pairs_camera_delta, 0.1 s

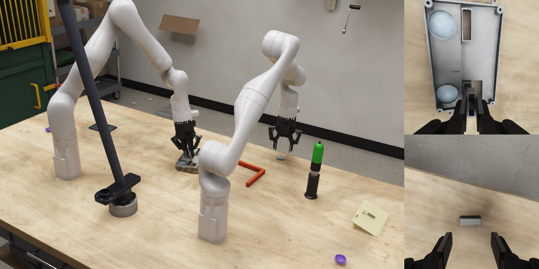R 342 49 1809, -3 89 45, 95 16 -25, 54. L -53 75 1735, 15 93 33, 93 -3 -36, 12. Camera 917, 2 -89 -45

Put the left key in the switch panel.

R: position x=+0 y=+0 z=+0 | L: position x=-1 y=+4 z=+3 rotation rx=-0.1 ry=+0.0 rz=-0.1 grip=-6
